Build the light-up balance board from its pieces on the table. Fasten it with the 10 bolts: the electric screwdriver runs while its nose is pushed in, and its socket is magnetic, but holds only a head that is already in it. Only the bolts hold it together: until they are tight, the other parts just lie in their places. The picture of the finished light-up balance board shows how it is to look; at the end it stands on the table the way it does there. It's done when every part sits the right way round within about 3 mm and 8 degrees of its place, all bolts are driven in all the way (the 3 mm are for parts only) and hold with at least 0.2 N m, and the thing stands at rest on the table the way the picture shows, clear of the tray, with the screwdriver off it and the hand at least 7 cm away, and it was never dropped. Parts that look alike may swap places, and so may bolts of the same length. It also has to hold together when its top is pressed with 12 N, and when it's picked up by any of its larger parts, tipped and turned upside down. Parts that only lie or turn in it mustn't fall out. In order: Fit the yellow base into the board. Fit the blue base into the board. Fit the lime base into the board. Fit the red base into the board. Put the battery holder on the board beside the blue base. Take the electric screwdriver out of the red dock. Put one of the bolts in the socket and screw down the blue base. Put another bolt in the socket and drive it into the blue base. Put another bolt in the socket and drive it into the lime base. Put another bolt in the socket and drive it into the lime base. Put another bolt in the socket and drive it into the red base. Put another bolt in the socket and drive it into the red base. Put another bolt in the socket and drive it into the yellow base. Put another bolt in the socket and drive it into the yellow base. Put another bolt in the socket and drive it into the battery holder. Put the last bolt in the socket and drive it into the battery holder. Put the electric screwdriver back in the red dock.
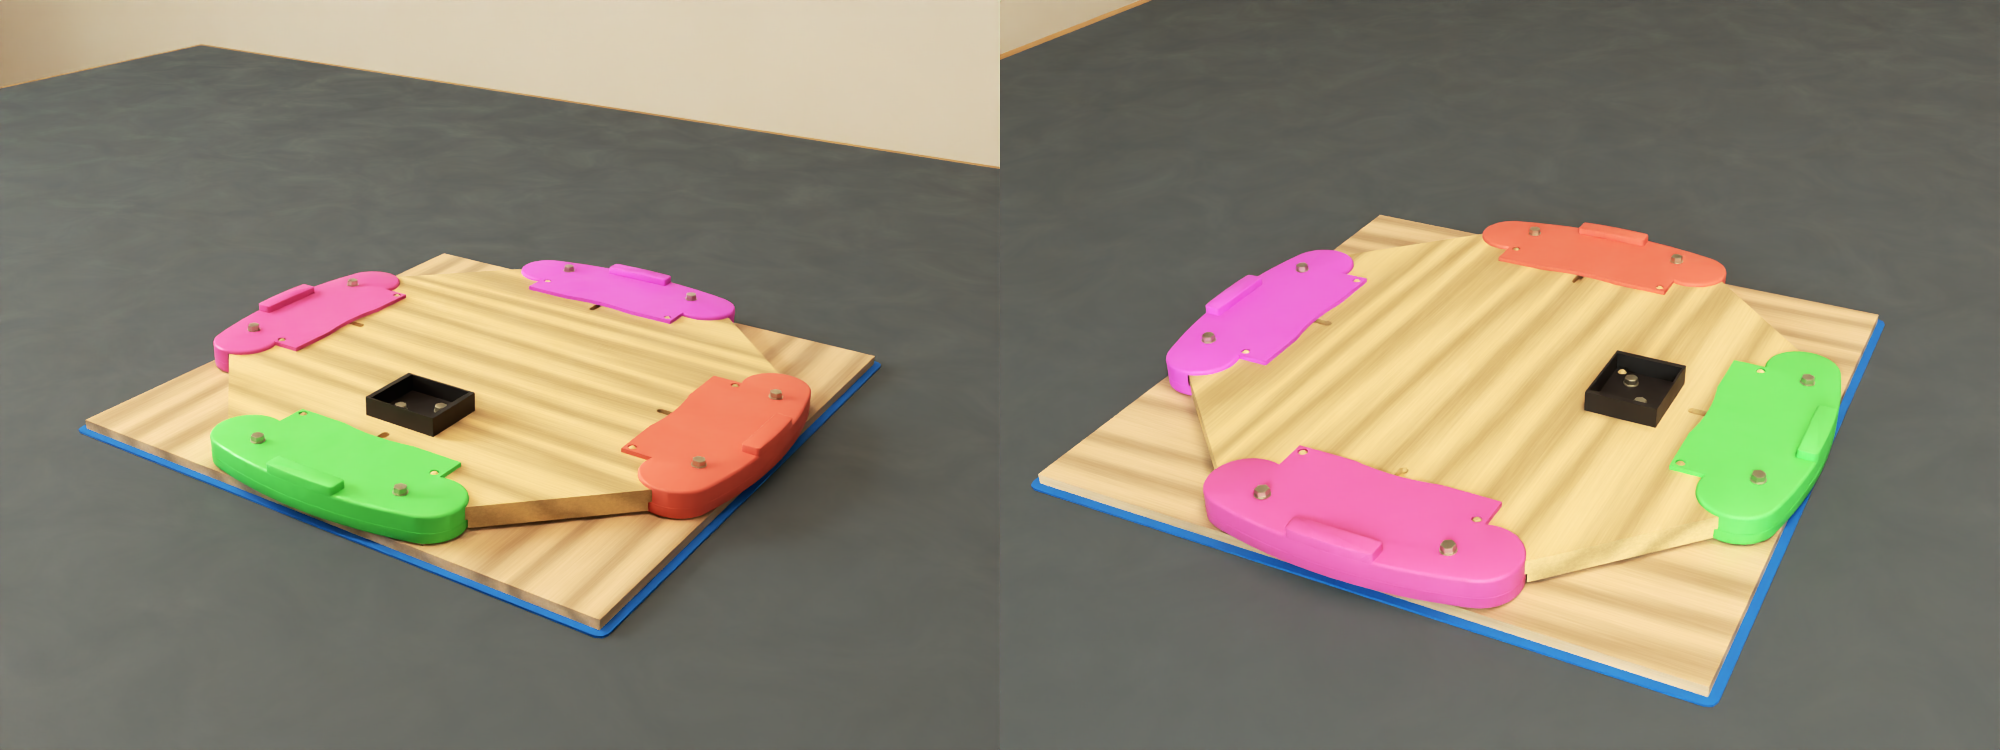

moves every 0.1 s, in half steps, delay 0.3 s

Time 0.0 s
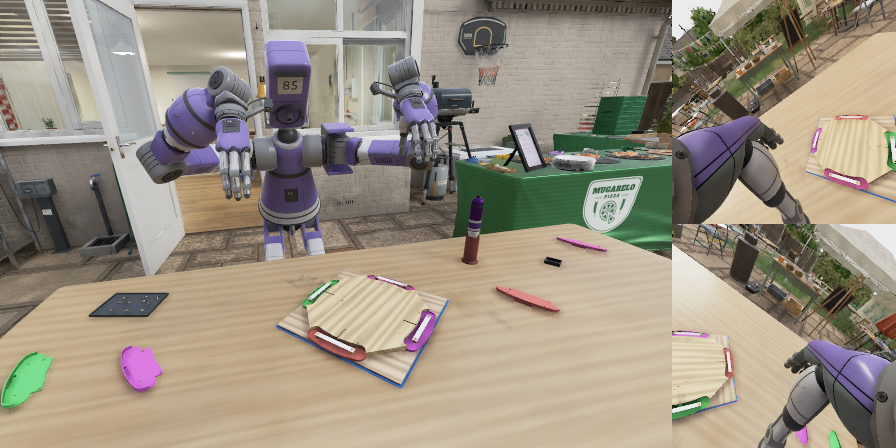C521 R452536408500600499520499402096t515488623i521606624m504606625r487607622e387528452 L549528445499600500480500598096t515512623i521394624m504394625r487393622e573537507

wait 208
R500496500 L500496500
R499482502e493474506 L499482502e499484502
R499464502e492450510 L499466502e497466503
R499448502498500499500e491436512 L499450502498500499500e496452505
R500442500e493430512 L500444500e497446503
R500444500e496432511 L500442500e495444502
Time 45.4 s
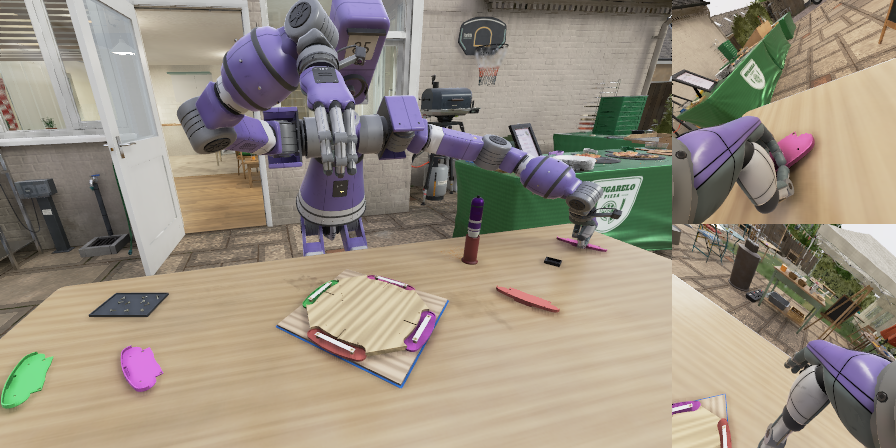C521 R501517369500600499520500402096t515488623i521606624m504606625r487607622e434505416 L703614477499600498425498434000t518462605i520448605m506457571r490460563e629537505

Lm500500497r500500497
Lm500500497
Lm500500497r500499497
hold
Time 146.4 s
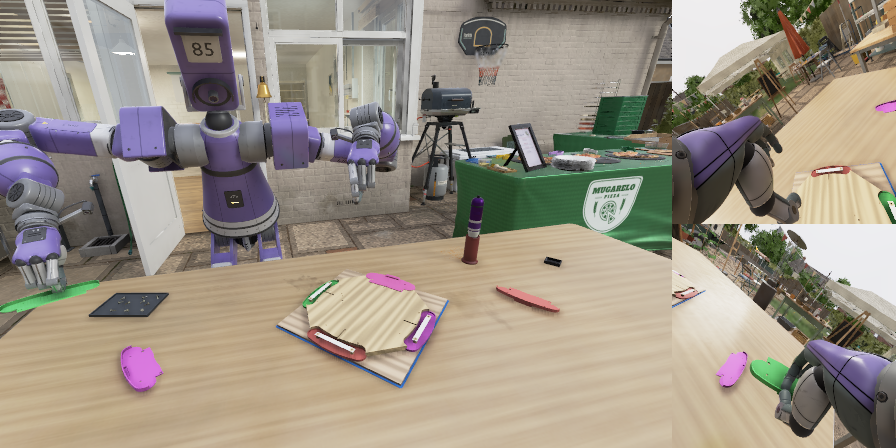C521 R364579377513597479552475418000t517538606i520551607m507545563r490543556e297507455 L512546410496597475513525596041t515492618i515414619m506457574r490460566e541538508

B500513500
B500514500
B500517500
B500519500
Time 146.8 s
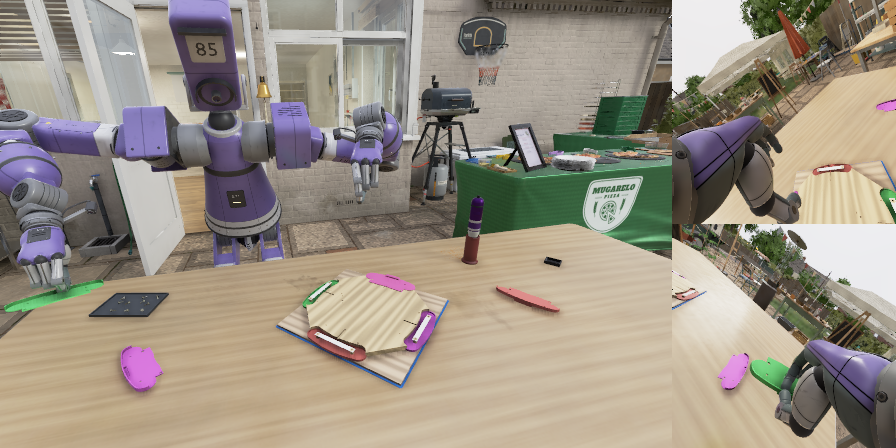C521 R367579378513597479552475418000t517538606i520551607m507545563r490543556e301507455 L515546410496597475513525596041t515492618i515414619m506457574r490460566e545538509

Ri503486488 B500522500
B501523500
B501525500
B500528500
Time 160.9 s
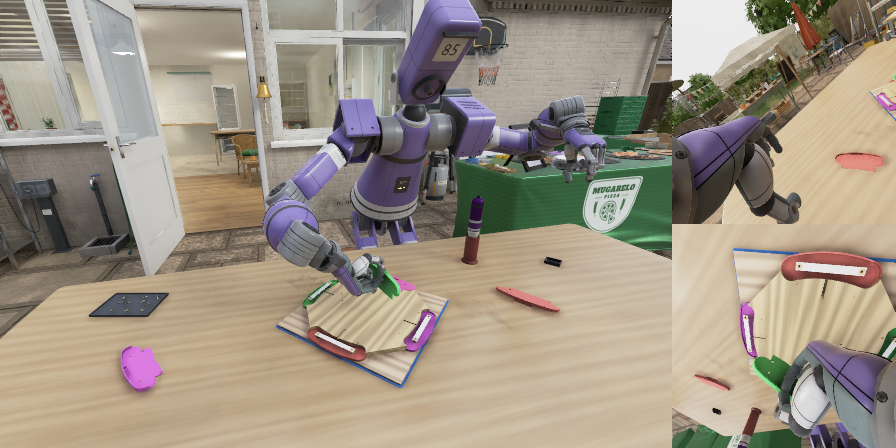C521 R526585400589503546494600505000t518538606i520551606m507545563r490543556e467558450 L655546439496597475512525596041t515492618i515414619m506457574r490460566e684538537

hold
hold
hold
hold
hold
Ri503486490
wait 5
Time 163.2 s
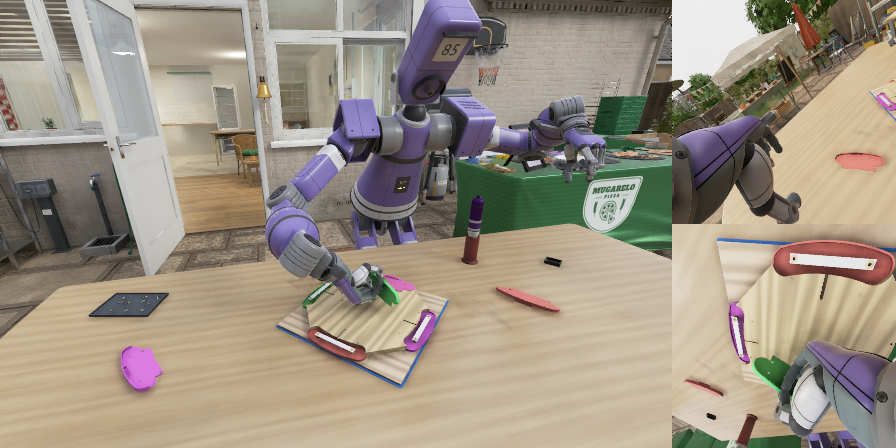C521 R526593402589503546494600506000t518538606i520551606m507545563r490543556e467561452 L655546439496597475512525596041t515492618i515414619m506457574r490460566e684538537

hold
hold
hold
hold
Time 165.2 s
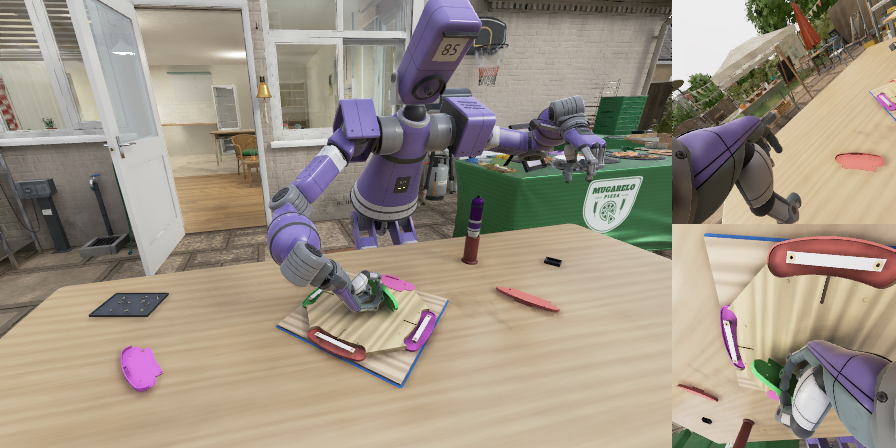C521 R526597402588503547493600506000t516536606i521551606m507545563r490543556e468562451 L655546439496597475512525596041t515492618i515414619m506457574r490460566e684538537

hold
hold
Ri500496498e505512504
Rt502507497
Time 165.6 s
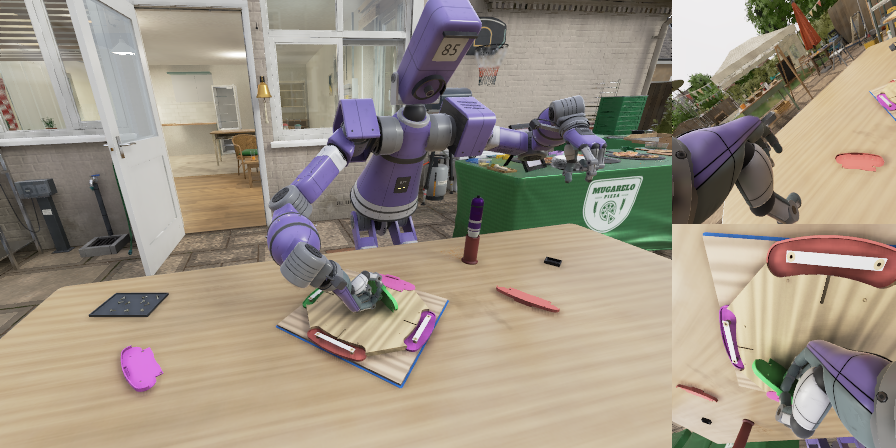C521 R526597402588503547493600506000t516536607i520550606m507545563r490543556e468562452 L655546439496597475512525596041t515492618i515414619m506457574r490460566e684538537

hold
hold
hold
hold
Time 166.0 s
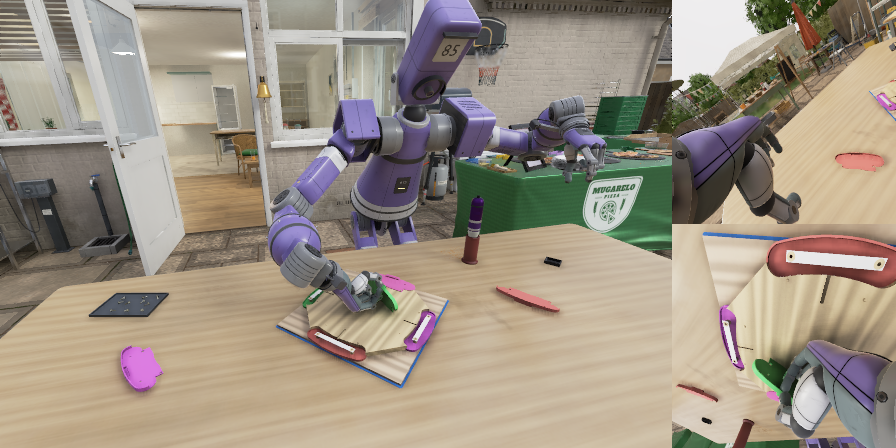C521 R526597403588503547494600506000t516536607i520550606m507545563r490543556e469564452 L655546439496597475512525596041t515492618i515414619m506457574r490460566e684538537

Rt501505498i500498499
Rt501504498i500499499m500500501r500500501
R497502497497500501500t501503498i500499500m500500502r500499502
R491502495497500503500i500499500m500499504r500499503
R488502493499500504500i500500501m500499504r500499503
R488502493499500504500t502503499m500499504r500499503
R489502494498500506500t501502499m500500503r500499503
R489502494i500500499m500500503r500499503
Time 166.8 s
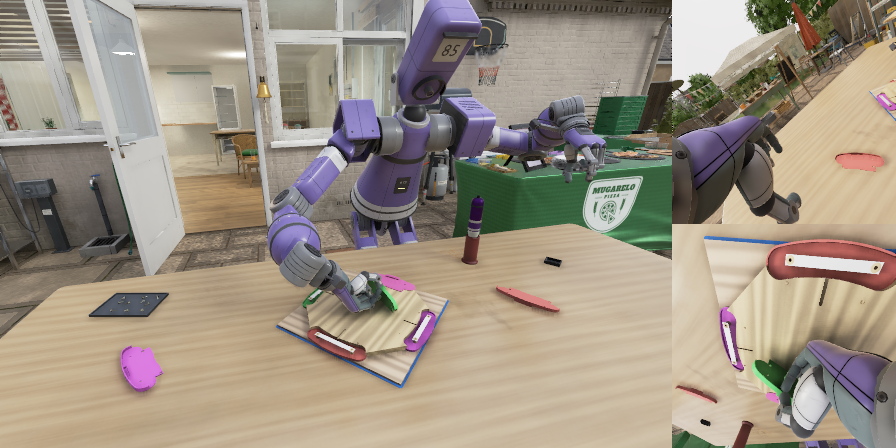C521 R525597402588505547492600505000t516536607i519551607m507544566r490542558e469563452 L655546439496597475513526596041t515492618i515414619m506457574r490460566e684538537

R489502494499500504500
R489502496497500503500m500500502r500500502
R493502497
R496502499499500502500i500499500
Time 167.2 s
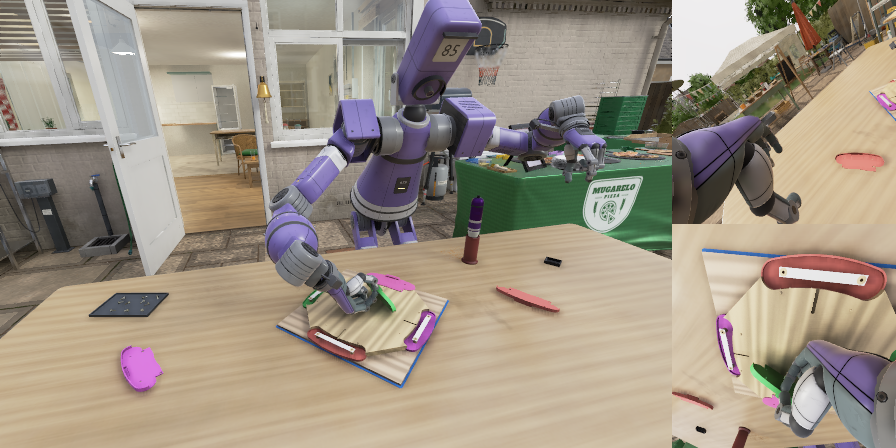C521 R523598401588508547489599504000t517537607i519552608m507544569r490541561e468562451 L655546439496597475512526596041t515492618i515414619m506457574r490460566e684538537

Rm500500501
hold
Re510512502
hold
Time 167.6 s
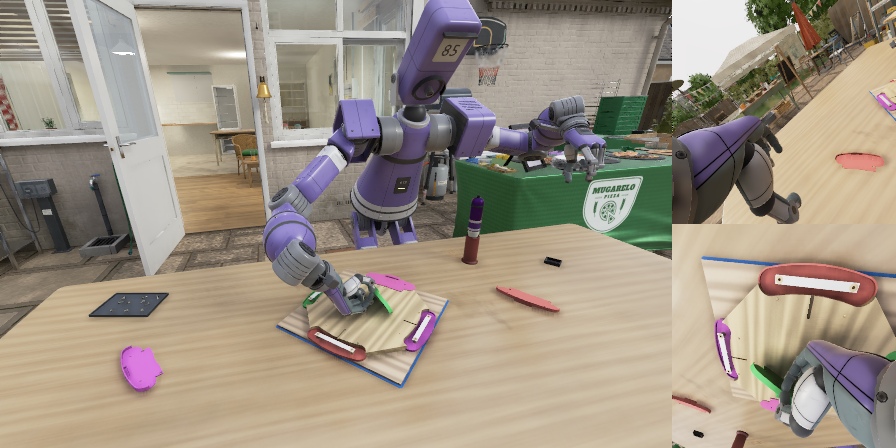C521 R521598400588510546488599503000t517537606i519552607m507543571r490541563e468562451 L655546439496597475512526596041t515492618i515414619m506457574r490460566e684538537

Rr500500501
hold
hold
hold
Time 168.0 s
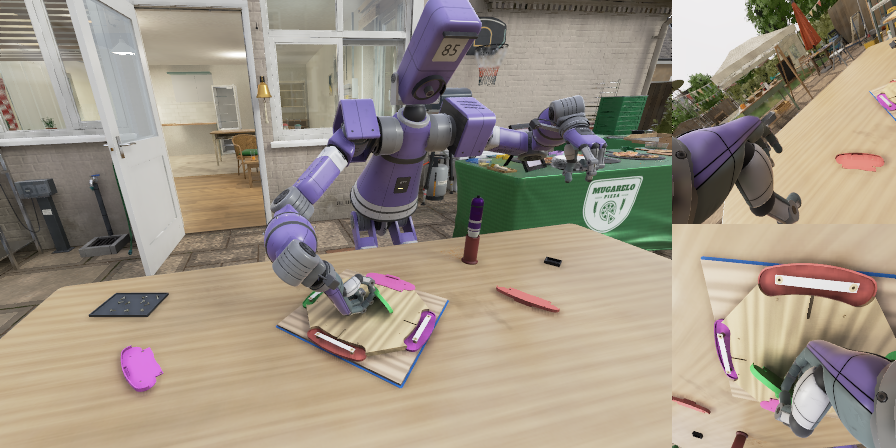C521 R521598400588510546487599503000t517537606i519552608m507543571r490541564e469563451 L655546439496597475512526596041t515492618i515414619m506457574r490460566e684538537

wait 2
R500498500497500501500
R500496500494500504500t500499500i500501500
R500494500488500508500t500498500i500502500
R499494497485500511500t500499500i500501500
R498494499484500513500t500499500i500501500
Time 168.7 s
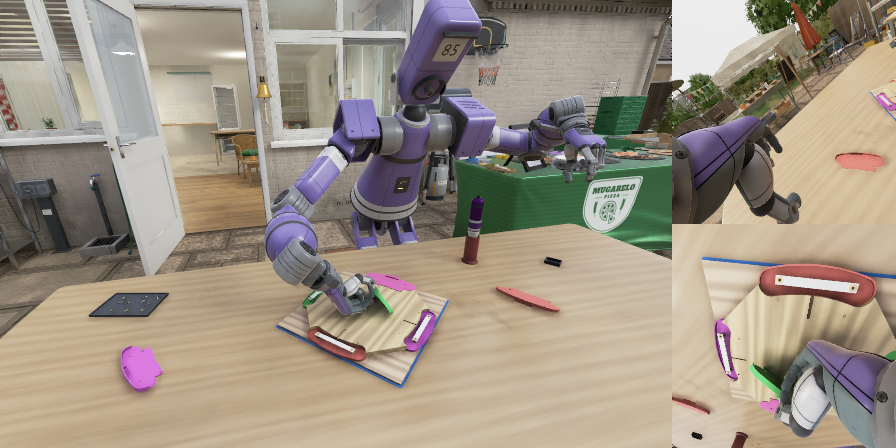C521 R521598400588512546486599501000t517537606i519552608m507543571r490541564e469563452 L655546439496597475512525596041t515492618i515414619m506457574r490460566e684538537

R498494499484500515500t500496500i499503500
R496496499484500520500t500491501i498511500m500500501r500500501
R496498499485498524500t500497500i499504500
R498500499485500529500t500495501i499507500m500500502
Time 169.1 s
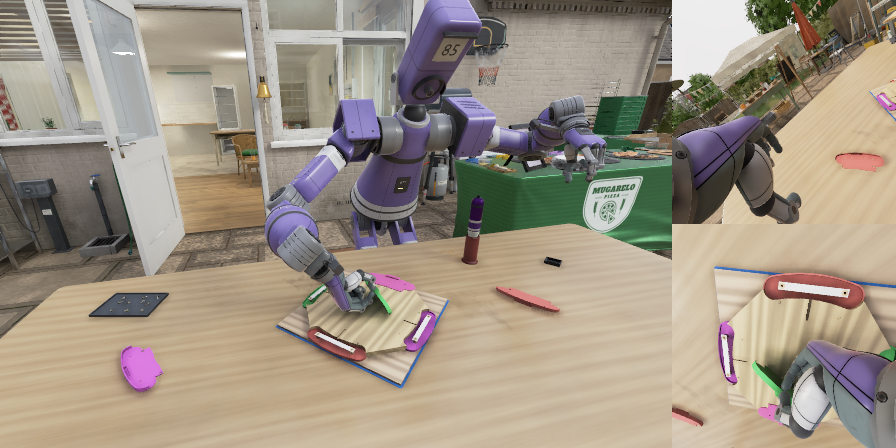C521 R521597400586525544477597490000t517535606i519554608m507543572r490541564e465561454 L655546439496597475512525596041t515492618i515414619m506457574r490460566e684538537

R501500498484500530500t500492501i499509500
R501502498484500532500t500491500i499512500r500499501
R500504500483500534500t501500499i500502500
R499508502483500534500t500498499i500503500
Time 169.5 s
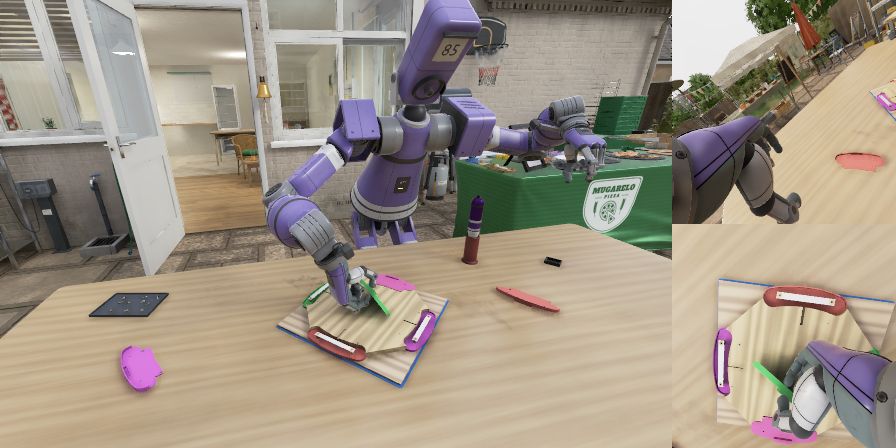C521 R520598399580543541462590481008t517530607i518562608m507543573r490541565e463559454 L655546439496597475512525596041t515492618i515414619m506457574r490460566e684538537

R501508503484500532500t498493500i499507500
R502510501484500532500t498491501
R504510501484500532500t500499500i500501500
R505510504486500531500t500497500i499502499
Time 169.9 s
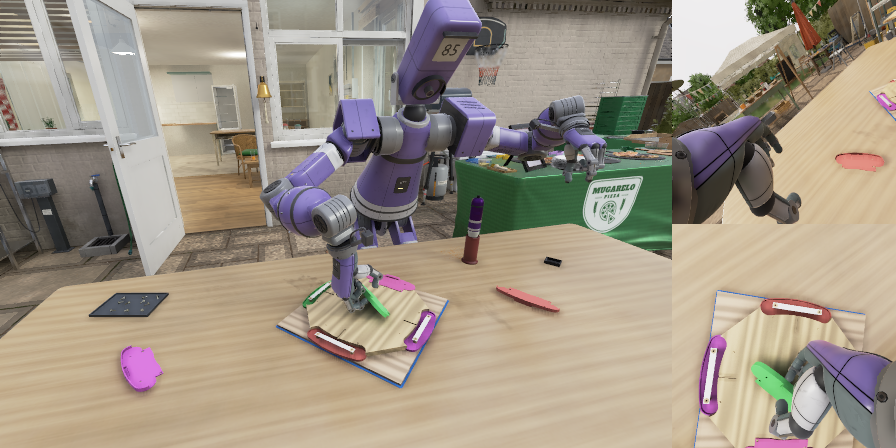C521 R519600399565568534440573469020t517522607i517572608m507543574r490540566e462557454 L655546439496597475512525596041t515492618i515414619m506457574r490460566e684538537

R506506502487500529500t500492507i499507507
R504502501488500526500t499487513i499513514
R502494501491500518500t499489513
R500486500493500512500e501490492
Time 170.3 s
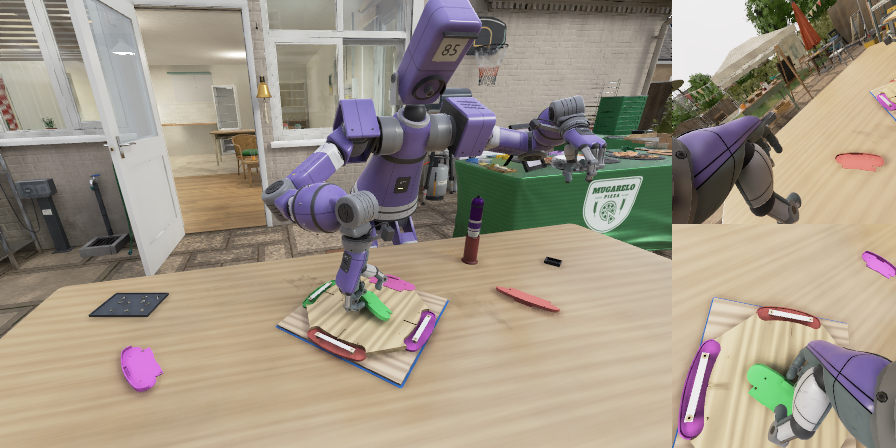C521 R519602399548584525425554462030t516516609i516578609m507543574r490540566e464558452 L655546439496597475512525596041t515492618i515414619m506457574r490460566e684538537

R497482501495500507500t498498503i500502502
R496478500499500504500i500500501e490474492
R494474498499498502500t500503497i500497495
R493472495499494502500t501506491i500495492
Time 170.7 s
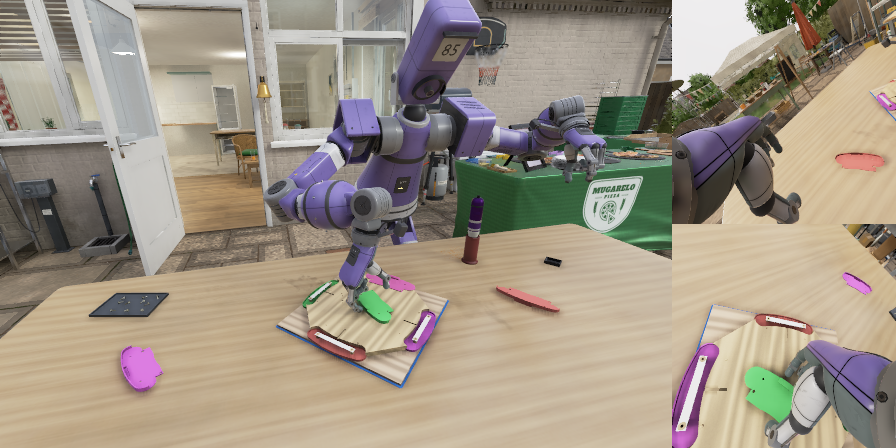C521 R519600399540590520420544459046t515505622i515588622m507543574r490540566e465556450 L655546439496597475512525596041t515492618i515414619m506457574r490460566e684538537

R495474496499488502500i500496493
R497480497497476503500t501504499i500497501r500500499
R501488498495464502500t500508499i500492499m500500498r500500497
R504494500492452504500t500499499i500500499m499500501r500501500
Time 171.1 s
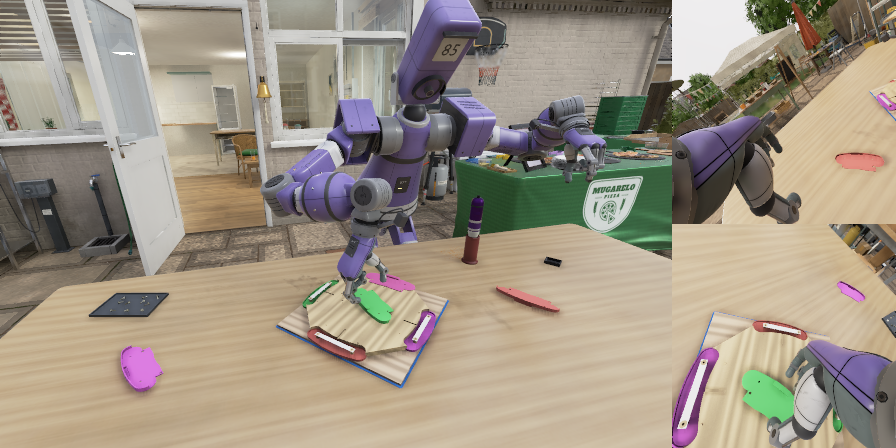C521 R518595398537590521421543455037t515511615i515583615m507543574r490540566e464552449 L655546439496597475513525596041t515492618i515414619m506457574r490460566e684538537

R506498500492444505500t500498497i500502497r500500501
R506500500492440505500
R506500502492440505500
R507500503492442505500
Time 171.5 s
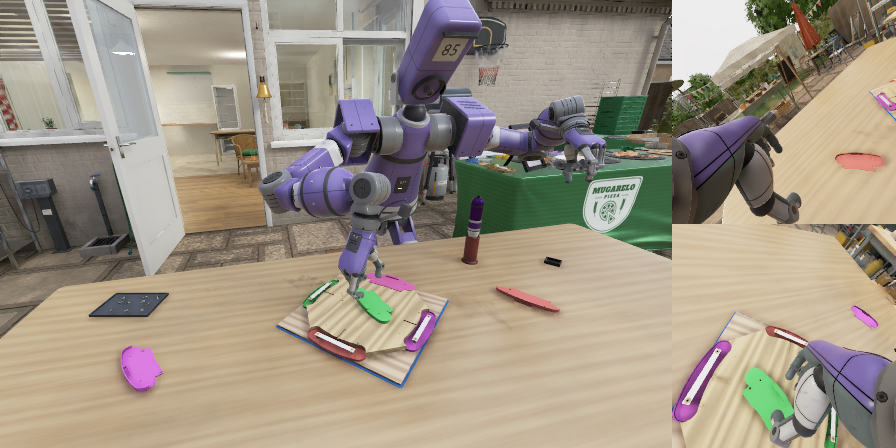C521 R518593398527593527439538431035t515513614i515581615m506543574r490540565e462550449 L655546439496597475512525596041t515492618i515414619m506457574r490460566e684538537

R507502503492444505500
R507502505492444504500e483484511
R507500505492442504500
R505500504491440501500
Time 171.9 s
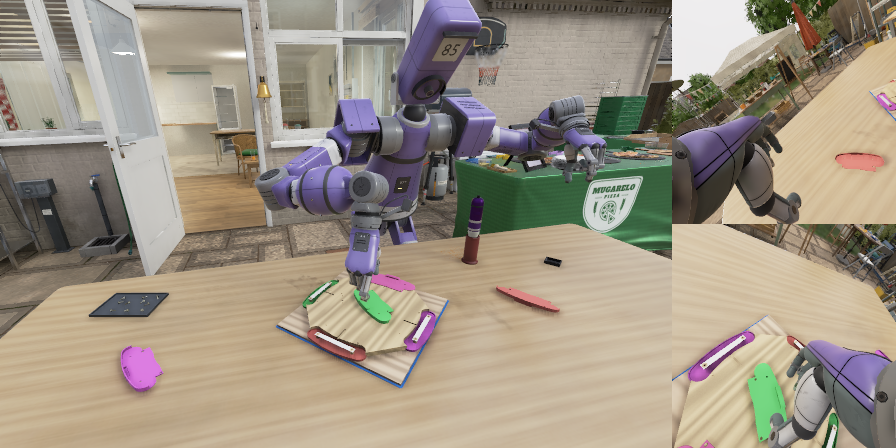C521 R519594399511595530471531410037t515511613i515583614m506543575r490540566e460549451 L655546439496597475512526596041t515492618i515414619m506457574r490460566e684538537

R505500504490440498500
R502500505491440496500
R502500505491440495500
R505502504491440495500
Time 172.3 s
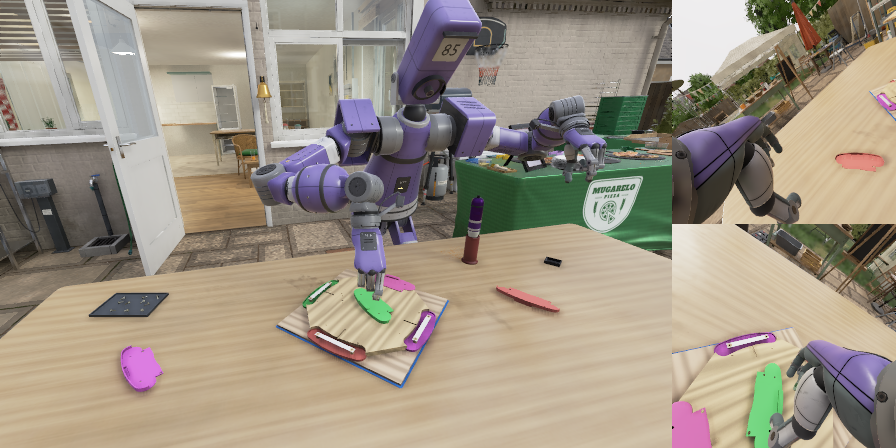C521 R520594400497597525511526404037t515511613i515583614m506543575r490540566e456545454 L655546439496597475512525596041t515492618i515414619m506457574r490460566e684538537

R505502504491440495500
R503500503491442495500
R501500503491444495500
R503502503492444493500
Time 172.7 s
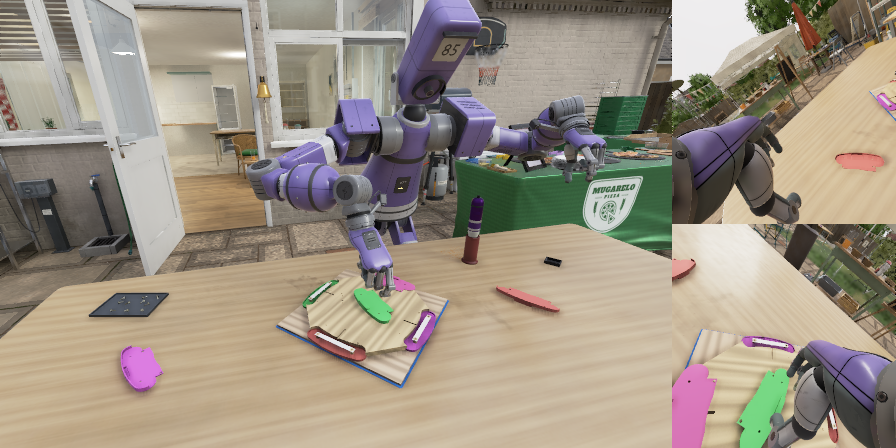C521 R520594400491598517552519417037t515511613i515583614m506543575r490540566e452543458 L655546439496597475512526596041t515492618i515414619m506457574r490460566e684538537

R503502503494444493500
R503502503494446493500
R503500503496444492500
R500500504499444491500
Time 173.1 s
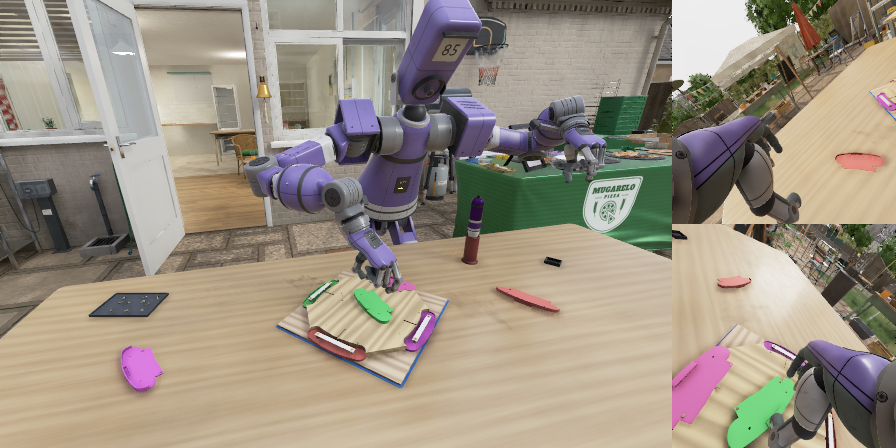C521 R521594401490599508581513442037t515511613i515583614m506543575r490540566e451542459 L655546439496597475512526596041t515492618i515414619m506457574r490460566e684538537

R501500503499444491500e512504485
R501502503499444491500
R501502503499442491500
R501502503500442489500
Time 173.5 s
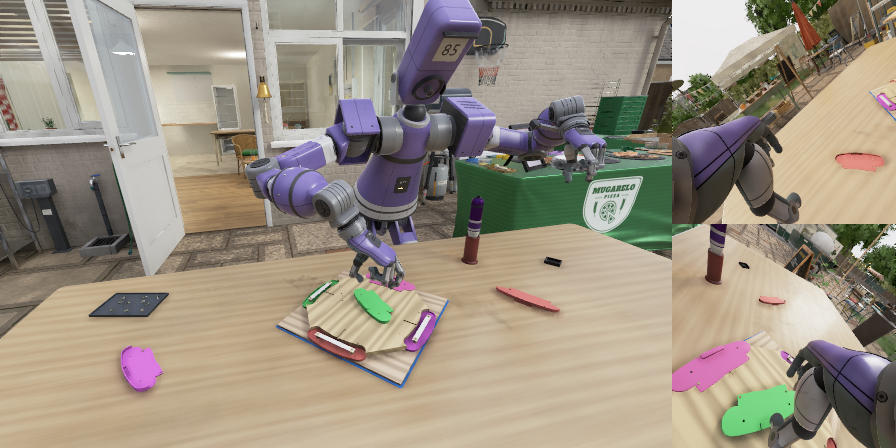C521 R521594401494600503596507473037t515511613i515583614m506543575r490540566e452543458 L655546439496597475512526596041t515492618i515414619m506457574r490460566e684538537

R502502501500444489500
R502502501499448491500
R501502503500452494500
R501500503500464496500
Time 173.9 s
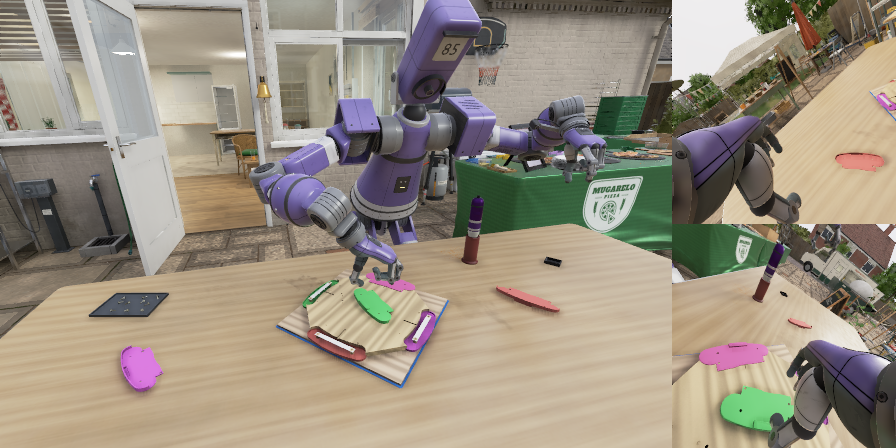C521 R522595402500600502599500514037t515511613i515583614m506543575r490540566e456545454 L655546439496597475512525596041t515492618i515414619m506457574r490460566e683538537

R502502501499476497500
R500500500501488498500
hold
R500500500
